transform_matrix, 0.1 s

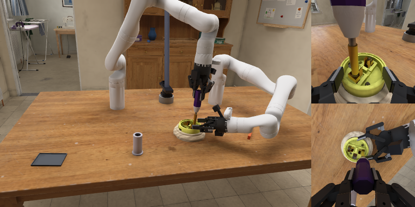R 459 28 226, 0 -1 -100, 87 50 -1, 32. L 455 45 69, -62 -74 -24, -77 64 0, 76. Camera 1357 -371 578, -90 20 -39, 20 98 4
right matrix: -0.498 0.867 -0.004 0.459 0.867 0.498 -0.008 0.028 -0.005 -0.007 -1.000 0.226; gripper: 0.032
left matrix: -0.155 -0.767 -0.623 0.455 -0.186 0.642 -0.744 0.045 0.970 0.000 -0.242 0.069; gripper: 0.076

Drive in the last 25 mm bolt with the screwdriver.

right matrix: -0.498 0.867 -0.004 0.459 0.867 0.498 -0.008 0.028 -0.005 -0.008 -1.000 0.225; gripper: 0.022
left matrix: -0.159 -0.770 -0.618 0.455 -0.197 0.638 -0.744 0.045 0.967 0.004 -0.253 0.063
